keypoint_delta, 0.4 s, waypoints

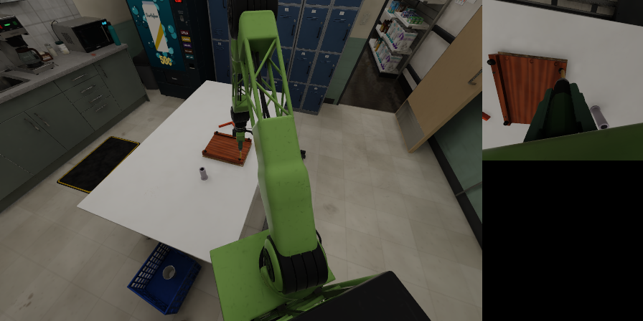R -6 779 774, 0 100 0, 6 0 -100, 27. Base. Head -19 50. Camera 964, 0 77 64, 100 0 0

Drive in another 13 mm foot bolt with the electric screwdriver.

R502496500501501472498501526 B500500500 E501500
